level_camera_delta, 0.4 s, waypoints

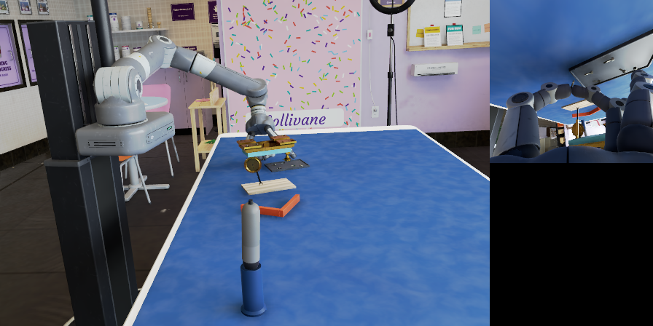R 41 472 1641, 3 86 -52, 95 -19 -25, 0, tips 0 -12 158, 30 111 168, 0 10 160, -30 110 169. Base. Camera 504, -2 28 96, 100 6 0

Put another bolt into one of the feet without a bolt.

R493501501487567506500t500502499i500500499m500496498r500504497
